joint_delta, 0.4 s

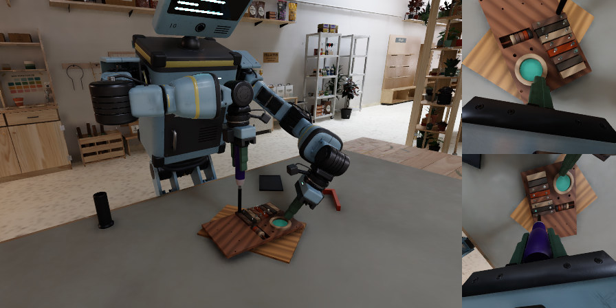R joints 106 20 -90 105 -95 90 -1, 426 -31 199, 1 1 -100, 100 -7 1, 34. L joints 79 13 -62 50 86 -89 -100, 533 72 44, -34 -41 -84, -76 64 -1, 0. Torso joints 455. Base. Camera 1022 -445 472, -80 51 -31, 55 83 -3

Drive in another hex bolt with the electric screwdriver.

R502495501498502502504486 L497497495492495503498501 B500500500
